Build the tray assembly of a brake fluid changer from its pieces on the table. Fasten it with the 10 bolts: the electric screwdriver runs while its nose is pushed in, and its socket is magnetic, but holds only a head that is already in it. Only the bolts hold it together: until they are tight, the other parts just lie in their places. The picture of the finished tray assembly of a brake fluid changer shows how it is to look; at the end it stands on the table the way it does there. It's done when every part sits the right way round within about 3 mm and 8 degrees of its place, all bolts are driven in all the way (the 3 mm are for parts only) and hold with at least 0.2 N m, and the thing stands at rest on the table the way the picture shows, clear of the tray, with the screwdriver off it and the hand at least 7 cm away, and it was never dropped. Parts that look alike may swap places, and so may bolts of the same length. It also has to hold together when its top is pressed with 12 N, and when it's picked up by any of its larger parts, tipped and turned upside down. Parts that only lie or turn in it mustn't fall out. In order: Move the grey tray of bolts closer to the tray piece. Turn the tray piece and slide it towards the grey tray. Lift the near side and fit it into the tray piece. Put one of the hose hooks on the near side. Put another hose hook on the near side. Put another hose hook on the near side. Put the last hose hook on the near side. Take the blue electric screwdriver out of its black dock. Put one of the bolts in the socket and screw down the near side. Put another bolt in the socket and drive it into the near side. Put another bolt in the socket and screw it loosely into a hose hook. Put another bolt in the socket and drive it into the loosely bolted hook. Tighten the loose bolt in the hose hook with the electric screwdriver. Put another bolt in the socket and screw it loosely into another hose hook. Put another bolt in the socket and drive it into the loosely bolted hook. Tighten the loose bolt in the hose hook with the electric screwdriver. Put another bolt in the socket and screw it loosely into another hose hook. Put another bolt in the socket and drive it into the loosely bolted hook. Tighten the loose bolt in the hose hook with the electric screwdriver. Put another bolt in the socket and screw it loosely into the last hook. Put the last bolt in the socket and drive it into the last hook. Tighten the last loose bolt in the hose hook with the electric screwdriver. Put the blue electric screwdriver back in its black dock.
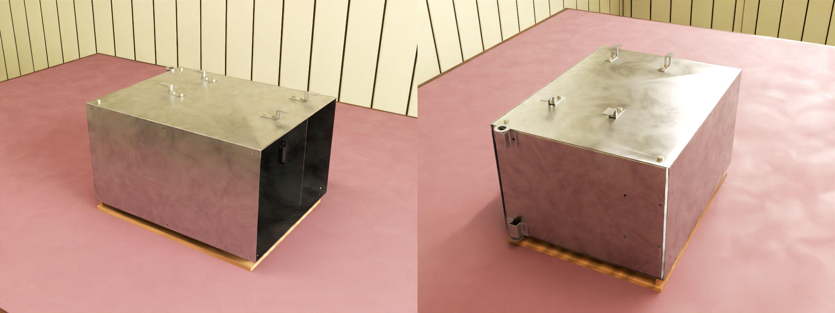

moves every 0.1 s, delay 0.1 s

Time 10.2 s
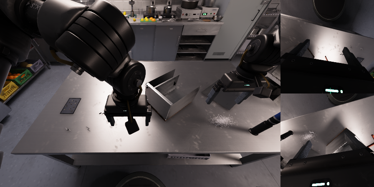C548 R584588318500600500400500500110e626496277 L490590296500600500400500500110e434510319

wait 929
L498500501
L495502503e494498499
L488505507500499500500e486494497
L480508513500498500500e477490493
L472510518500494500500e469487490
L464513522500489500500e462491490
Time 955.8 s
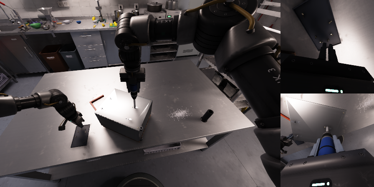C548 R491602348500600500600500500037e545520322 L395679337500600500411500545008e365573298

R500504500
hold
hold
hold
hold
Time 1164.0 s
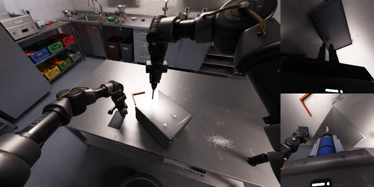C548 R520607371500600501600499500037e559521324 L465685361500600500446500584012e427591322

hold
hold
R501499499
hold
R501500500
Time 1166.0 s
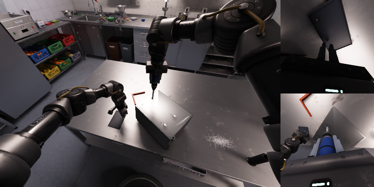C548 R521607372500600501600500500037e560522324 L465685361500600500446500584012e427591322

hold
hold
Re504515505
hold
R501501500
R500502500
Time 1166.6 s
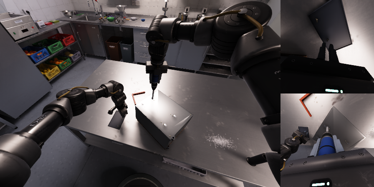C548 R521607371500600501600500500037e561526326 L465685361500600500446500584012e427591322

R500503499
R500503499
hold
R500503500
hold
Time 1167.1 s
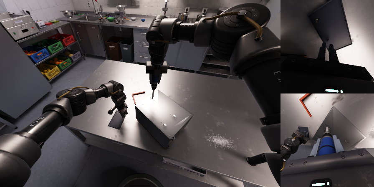C548 R521608372500600501600500500037e561526326 L465685361500600500446500584012e427591322

R500503499
hold
R501504500
hold
hold
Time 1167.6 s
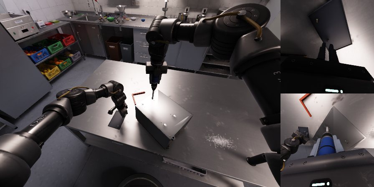C548 R521608372500600501600500500037e561526326 L465685361500600500446500584012e427591322

hold
hold
R500504499
hold
hold
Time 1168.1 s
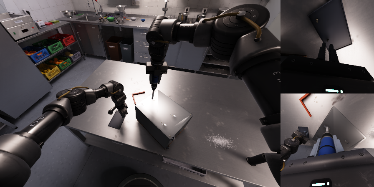C548 R521608372500600501600500500037e561527326 L465685361500600500446500584012e427591322

hold
hold
hold
R500504500
hold
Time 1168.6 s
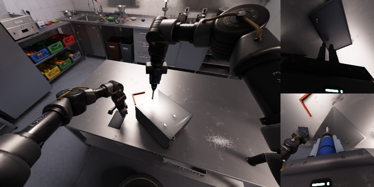C548 R521609372500600501600500500037e561527326 L465685361500600500446500584012e427591322

hold
hold
hold
R501504500
hold
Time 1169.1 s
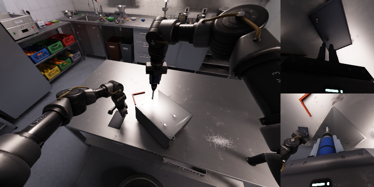C548 R521609372501600501600499500037e561527326 L465685361500600500446500584012e427591322

hold
hold
R500504500
hold
hold
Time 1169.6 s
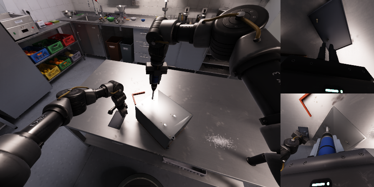C548 R521609372500600501600500500037e561527326 L465685361500600500446500584012e427591322

hold
hold
R500504499
hold
hold
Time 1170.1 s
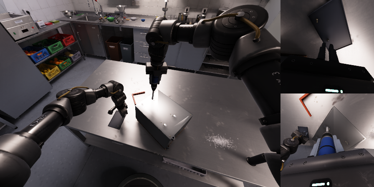C548 R521609372501600501600499501037e561527326 L465685361500600500446500584012e427591322

R501504500
hold
hold
hold
hold
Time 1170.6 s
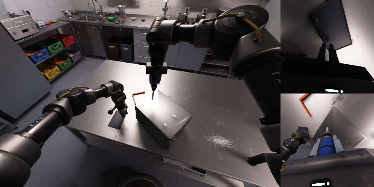C548 R521609372500600501600500500037e561527326 L465685361500600500446500584012e427591322

hold
R500503500
R500499500
R501495499e500493498
R502492498
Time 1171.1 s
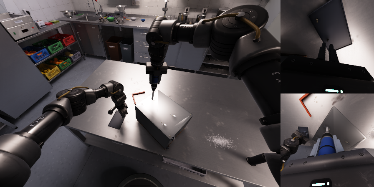C548 R521608372500600501600500500037e561526326 L465685361500600500446500584012e427591322

R503491496e504488496
R506491493
R506496492e508490496
R504501494
R502504497e503496499
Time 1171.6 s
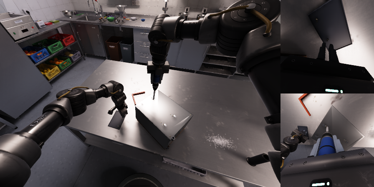C548 R523606369501600501600499500037e564522325 L465685361500600500446500584012e427591322

R500505499
R500504500
hold
R500503500
R500504500
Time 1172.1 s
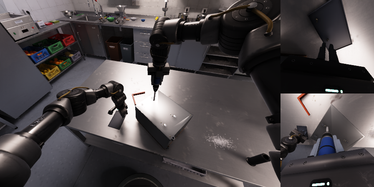C548 R523608369501600501600499500037e564522325 L465686361500600500446500584012e427591322

hold
R500504500
hold
R500503500
hold
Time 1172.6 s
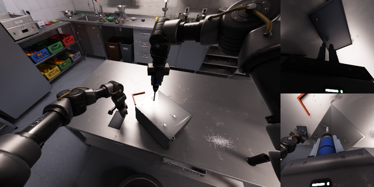C548 R523609369501600501600499500037e564523325 L465686361500600500446500584012e427591322

R500504500
hold
R500504500
R500504500
hold
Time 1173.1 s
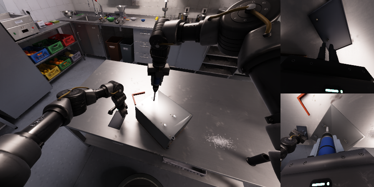C548 R523609369501600501600499500037e564523325 L465685361500600500446500584012e427591322

R500504500
R500504500
hold
hold
hold
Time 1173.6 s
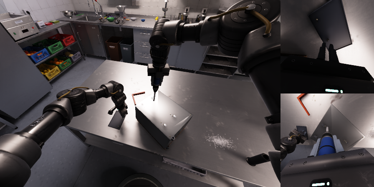C548 R523610369501600501600499500037e564523325 L465685361500600500446500584012e427591322

hold
hold
hold
hold
hold
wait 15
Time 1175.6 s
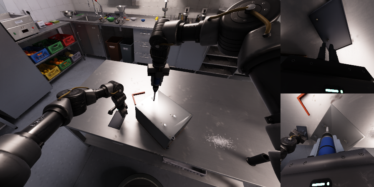C548 R523610369501600501600499500037e564523325 L465685361500600500446500584012e427591322

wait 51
R500502500 L499501499
R500496500 L498503498
R500489500 L495505496500501500500
R500481500 L491508494500502499500
R500474499 L490509492500502499500
R499476498 L492509494500502500500
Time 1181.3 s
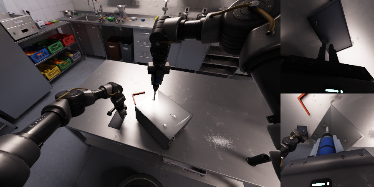C548 R523605369500600500600500500037e564519323 L462688359500600500447500585012e422593320

R500485498 L497507496
R501493500 L499507498
R501498501 L500505500
hold
hold
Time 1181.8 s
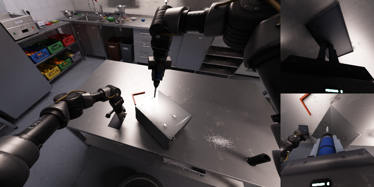C548 R523600369500600500600500500037e563517322 L461691358500600500448500586012e423595320

hold
L500500499500500500497
L500500500500500500505
hold
L500500500
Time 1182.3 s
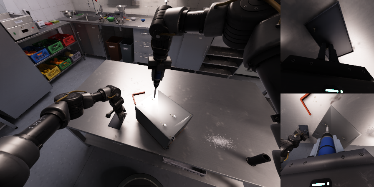C548 R523600369501600501600499500037e563517322 L461691358500600500448500586007e423595320

hold
L500500499
L500500499500500500495
hold
hold
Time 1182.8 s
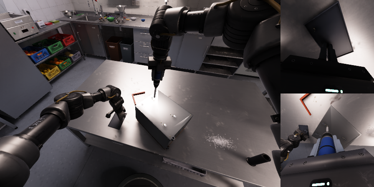C548 R523600369501600501600499500037e563517322 L461692358500600500448500586006e423595320

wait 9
L500499500
L500497500
L499494500
L495492501500499500500
L490493502500498500500
L489498503500498500500
